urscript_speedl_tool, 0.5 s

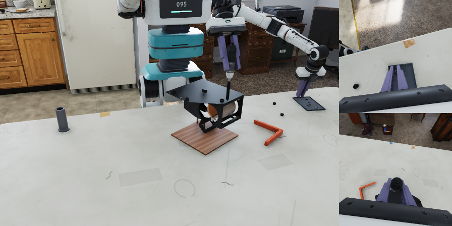R 215 332 969, 14 84 -53, -97 1 -24, 30. L 679 628 1393, -1 94 33, 99 -3 12, 11. Base. Camera 659, 0 47 88, 100 0 0

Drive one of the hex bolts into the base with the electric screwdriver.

speedl(in_tool([-0.006, 0.000, 0.008, 0.00, 0.00, 0.00]), a=5) # right
rq_move(253) # right
speedl(in_tool([0.000, 0.000, 0.000, 0.00, 0.00, 0.00]), a=5) # left
rq_move(234) # left
set_base([0.000, 0.000, 0.000])
